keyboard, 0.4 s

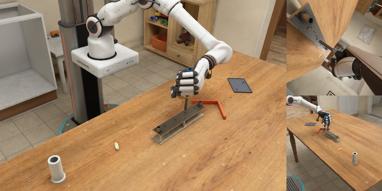R 104 543 892, -98 20 -4, 8 19 -98, 0, tips 49 91 145, 29 58 91, 8 54 94, -13 49 87, -30 47 83. Base. Camera 717, 1 55 84, 100 -1 0

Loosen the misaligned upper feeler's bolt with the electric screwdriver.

> d1 f2 index 1 0 0 ring 0 1 1 little 1 0 -1
